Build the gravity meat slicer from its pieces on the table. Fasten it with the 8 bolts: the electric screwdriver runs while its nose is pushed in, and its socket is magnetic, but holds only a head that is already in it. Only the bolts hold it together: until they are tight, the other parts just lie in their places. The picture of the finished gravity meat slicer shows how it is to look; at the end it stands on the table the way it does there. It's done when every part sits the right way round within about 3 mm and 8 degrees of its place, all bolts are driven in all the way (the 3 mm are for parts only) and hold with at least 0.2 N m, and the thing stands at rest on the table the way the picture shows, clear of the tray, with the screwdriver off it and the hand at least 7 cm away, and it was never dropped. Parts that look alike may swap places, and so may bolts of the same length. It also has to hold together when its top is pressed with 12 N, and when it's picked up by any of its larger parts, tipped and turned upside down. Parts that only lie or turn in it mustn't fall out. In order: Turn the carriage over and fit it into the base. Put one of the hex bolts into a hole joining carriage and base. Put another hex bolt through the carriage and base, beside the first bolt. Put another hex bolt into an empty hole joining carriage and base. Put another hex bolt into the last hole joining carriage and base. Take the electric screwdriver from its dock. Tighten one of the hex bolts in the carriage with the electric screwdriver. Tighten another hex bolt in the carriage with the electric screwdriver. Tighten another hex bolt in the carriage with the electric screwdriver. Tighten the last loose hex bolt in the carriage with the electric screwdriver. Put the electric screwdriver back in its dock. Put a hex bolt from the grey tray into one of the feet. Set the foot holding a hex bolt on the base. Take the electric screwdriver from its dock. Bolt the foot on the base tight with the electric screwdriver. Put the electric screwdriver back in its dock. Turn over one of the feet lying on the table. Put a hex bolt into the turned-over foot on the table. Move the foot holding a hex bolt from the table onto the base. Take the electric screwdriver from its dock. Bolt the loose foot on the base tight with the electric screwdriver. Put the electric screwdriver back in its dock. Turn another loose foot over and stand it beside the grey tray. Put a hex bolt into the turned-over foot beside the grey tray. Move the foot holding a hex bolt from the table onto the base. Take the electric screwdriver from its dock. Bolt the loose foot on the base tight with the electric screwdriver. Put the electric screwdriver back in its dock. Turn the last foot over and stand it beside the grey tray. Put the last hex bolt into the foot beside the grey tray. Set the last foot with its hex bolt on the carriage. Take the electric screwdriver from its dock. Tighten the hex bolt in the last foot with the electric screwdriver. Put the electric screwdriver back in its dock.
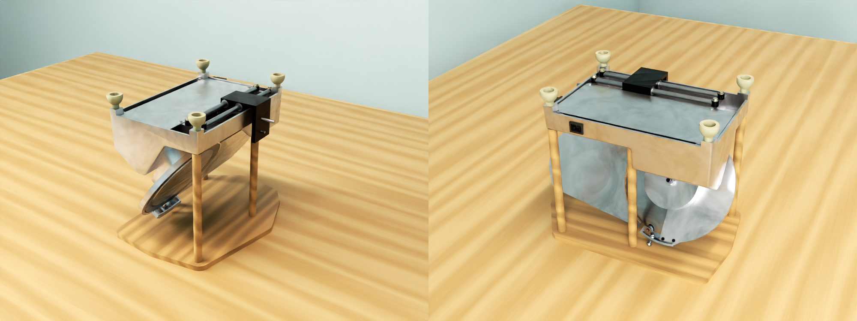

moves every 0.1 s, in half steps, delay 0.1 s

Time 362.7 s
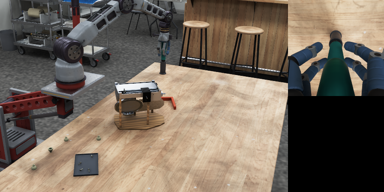C524 R537675822500600500541500591046t518466646i518527645m482527646r482473645e470583763

hold
hold
hold
Rr500499500
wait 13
R500502500
R500504500
hold
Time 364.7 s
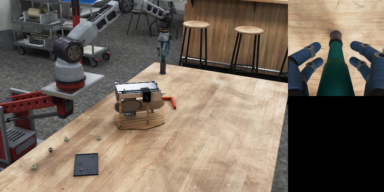C524 R537675822500600500541500591057t518463646i518536647m482537647r482463647e470583763

R500504500
hold
R500504500
R500500500
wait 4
Rt500501500i500499500m500498500r500501500
Rt500505500i500495500m500495500r500505500
hold
Rt500505500i500495500m500495500r500505500
Rt500505500i500495500m500495500r500505500
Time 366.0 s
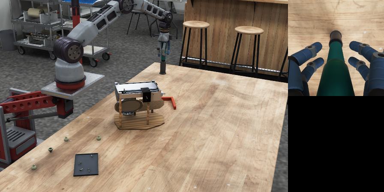C524 R537675822500600500541500591050t518467647i518533647m482533647r482467647e470583763

Rt500505500i500495500m500495500r500505500
Rt500505500i500495500m500495500r500505500
Rt500505500i500495500m500495500r500505500
Rt500505500i500495500m500494500r500505500
Rt500505500i500495500m500495500r500505500
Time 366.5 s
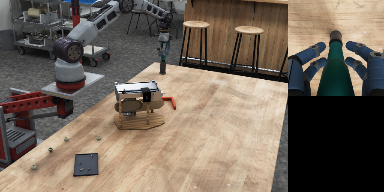C524 R537675822500600500541500591037t518474647i518527647m482527647r482473647e470583763

Rt500505500i500495500m500495500r500505500
Rt500505500i500495500m500494500r500505500
Rt500505500i500495500m500495500r500505500
Rt500505500i500495500m500494500r500505500
Rt500505500i500495500m500494500r500505500
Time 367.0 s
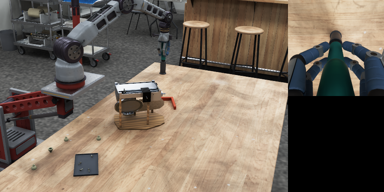C524 R537675822500600500541500591021t518482647i518519647m482518647r482481647e470583763

Rt500505500i500495500m500494500r500505500
Rt500505500i500495500m500494500r500505500
Rt500505500i500495500m500494500r500505500
Rt500499500i500495500m500494500r500505500
Rt500499500i500494500m500499500r500505500
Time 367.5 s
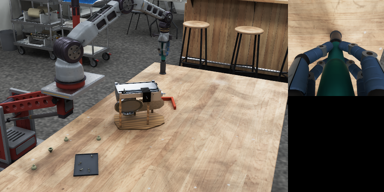C524 R537675822500600500541500591009t518488647i518513647m482512647r482487647e470583763

Rt500510496i500488495m500487494r500512495
Rt500520491i500476487m500474486r500524487
Rt500528485i500466477m500464476r500535477
Rt500525486r500533479
Rt499521487r500532479
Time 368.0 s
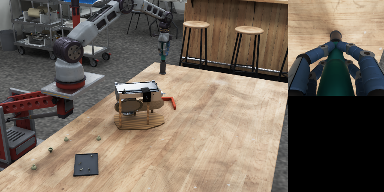C524 R537675822500600500541500591000t520495645i518508646m482507646r482491646e470583763

hold
Rm500468478
Rt498518489
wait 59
R500498500
R500494500
R500486500
R500472500
R500456500
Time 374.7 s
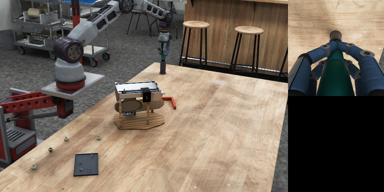C524 R537673822500600500541500591000t520496644i518508646m482506646r482491646e469583762

R500440498
R502426498
R502416498
R503414492
R504416480
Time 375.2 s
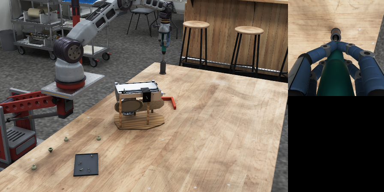C524 R537655822500600500541500591000t520496644i518508645m482506646r482491646e467577760

R511424465
R518432449
R523440434
R528444420
R529446412
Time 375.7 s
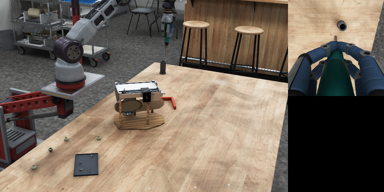C524 R542639808500600500541500591000t520496644i518508645m482506646r482491646e467569751

R531448408
R528448406
R522450405
R518450405
R519454407
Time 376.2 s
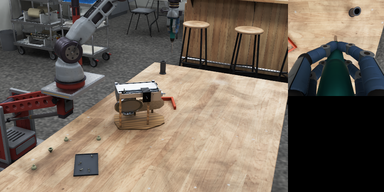C524 R549626784500600501541499591000t520496644i518508645m482506646r482491646e466561738

R520460405
R518468401
R514476399
R510486396
R504492394
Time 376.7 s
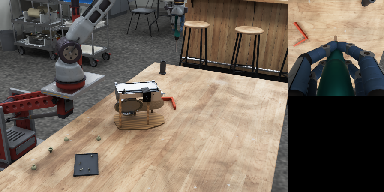C524 R553620762500600501541499591000t520496644i518508645m482506646r482491646e465556728

R501496390
R497498391
R492498393
R488496393
R488496393
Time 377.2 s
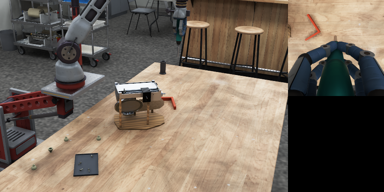C524 R552619732500600501541499591000t520496644i518508645m482506646r482491646e460549713

R484498392
R478498396
R472496397
R468496399
R464496399
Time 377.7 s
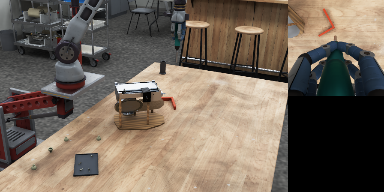C524 R547619708500600501541499591000t520496644i518508645m482506645r482491646e454545705

R460496399
R456496400
R454496402
R449494404
R447496406
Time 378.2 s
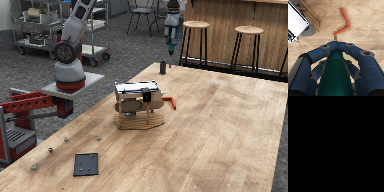C524 R535619680500600501541499591000t520496644i518508645m482506645r482491646e444539694

R443496407
R439498409
R433496414
R430498420
R426498424
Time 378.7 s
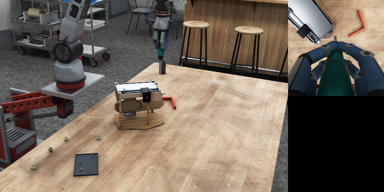C524 R520619658500600501541499591000t520496644i518508645m482505645r482491646e433536689

R422500426
R419498429
R417498435
R415498439
R412500443
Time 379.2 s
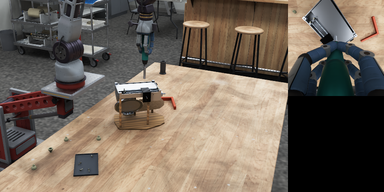C524 R499619640500600501541499591000t520496644i518508645m482505645r482491646e422533688

R418500449
R427498458
R442496469
R459496481
R477498490
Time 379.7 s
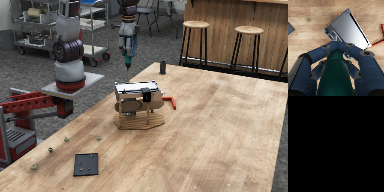C524 R482619630500600500541499591000t520496644i518508645m482505645r482491645e414531690

hold
R498498498
hold
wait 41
R500500502
R498506502
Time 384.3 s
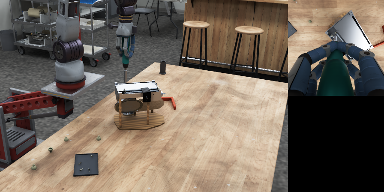C524 R481620630500600500541500591000t520496644i518508645m482505645r482491645e413531690

R496514504
R494524506
R494526506
R496522504
R498516502
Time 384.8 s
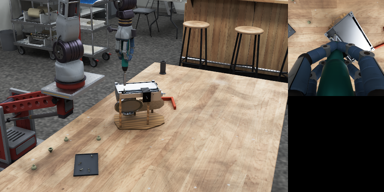C524 R480625631500600500541500591000t520496644i518508645m482505645r482491645e414531690

R500508502
R500504502
hold
hold
hold
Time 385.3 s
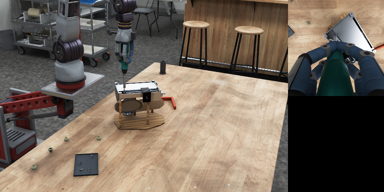C524 R480627631500600500541500591000t520496644i518508645m482505645r482491645e414531690

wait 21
R500498496
R502498496502500502500
hold
hold
hold
hold
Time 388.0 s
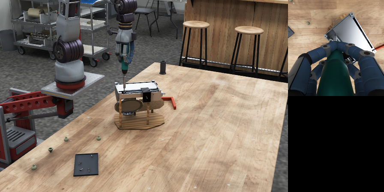C524 R480627630499600501541500591000t520496644i518508645m482505645r482491645e415532689

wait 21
R500500500
R500502500
R500504500
R500502500
R500502500
R500502500
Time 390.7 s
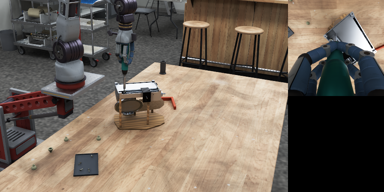C524 R480628630499600501541500591000t520496644i518508645m482505645r482491645e415532688

R500502500
R500502500
R498502500
R498504500m500470479
hold
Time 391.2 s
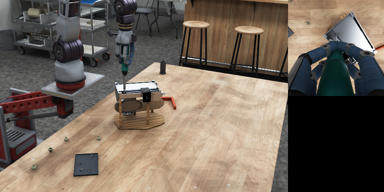C524 R480629630499600501541499591000t520496644i518508645m482505645r482492645e415532688

R500506500
R500508500
R500510500
hold
hold
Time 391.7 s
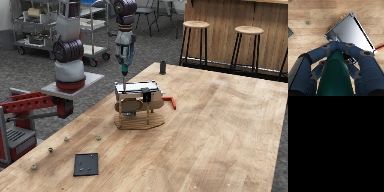C524 R480629630499600501541499591000t520496644i518508645m482505645r482492645e415532688

R500504500
R500502500
hold
hold
hold
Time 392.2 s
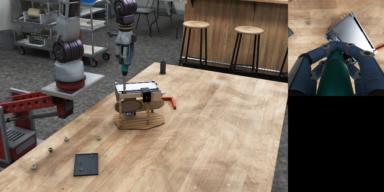C524 R480629630499600501541499591000t520496644i518508645m482505645r482492645e415532688

hold
hold
hold
hold
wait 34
R500506500
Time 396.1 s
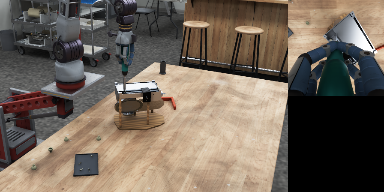C524 R480629630499600501541499591000t520496644i518508645m482505645r482492645e415532688

hold
hold
hold
hold
hold
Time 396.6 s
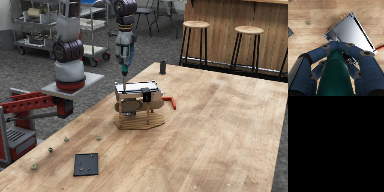C524 R480629630499600501541499591000t520496644i518508645m482505645r482492645e415532688

hold
hold
hold
hold
hold
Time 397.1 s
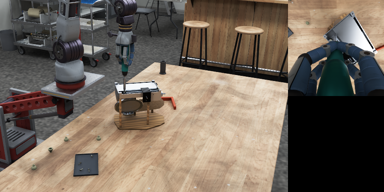C524 R480629630499600501541499591000t520496644i518508645m482505645r482492645e415532688

hold
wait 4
R500502500
R500498500
R500494500
R500490500
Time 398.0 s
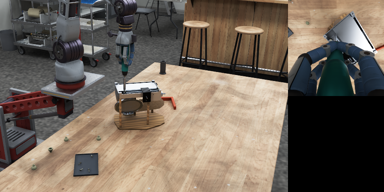C524 R480629630499600501541499591000t520496644i518508645m482505645r482492645e415532688

R498488500
R500486500
R500490500
hold
hold
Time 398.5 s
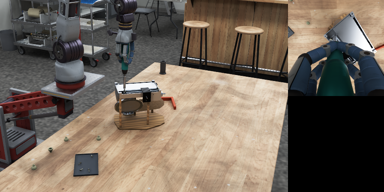C524 R480627630499600501541500591000t520496644i518507645m482505645r482492645e415532689

hold
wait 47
R500494500
R500490500
R502486502
R504482500
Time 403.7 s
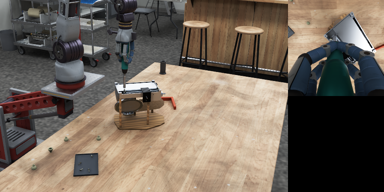C524 R480626630499600501541500591000t520496644i518507645m482505645r482492645e414531689

R510478501500498500500
R520478500500494500500
R534480503500490500500
R550484504500486500500
R562488507500482500500
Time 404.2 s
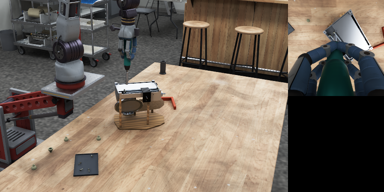C524 R486621631499600501537500593000t520496644i518507645m482504645r482492645e417532688

R570492508500478498500
R575492510500476498500
R577492510500476498500
R578494508500476500500
R576494506498478498500
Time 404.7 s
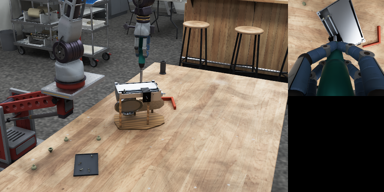C524 R504620633499600501518499598000t520496644i518507645m482504645r482492645e429535683

R576496508498478498500
R564494507500480498500
R554496506500484500500
R536496503500490500500
R526496502500494500500
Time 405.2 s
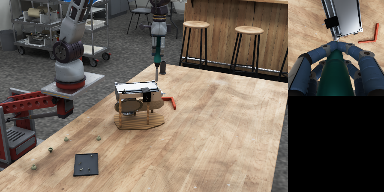C524 R520619635499600500501500600000t520496644i518507645m482504645r482492645e440540680

R512496499500496498500
hold
hold
hold
hold
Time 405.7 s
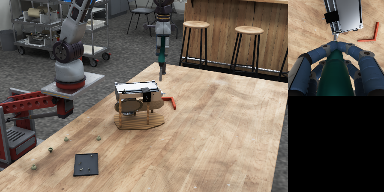C524 R522619635500600500499500600000t520496644i518507645m482504645r482492645e441540679

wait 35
R498504500
R496510500
R494520500
R492526499
R492528499
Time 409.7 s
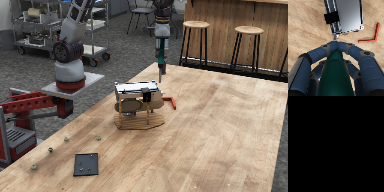C524 R521623635500600500499500600000t520496644i518507645m482504645r482492645e441540679

R494522500
R498516502
R500508500
R500502500
hold
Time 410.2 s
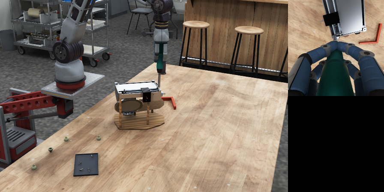C524 R521627635500600500499500600000t520496644i518507645m482504645r482492645e441540679

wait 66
R500502500
R500508500
R500512500
R500512500
R498512502
Ri500469480
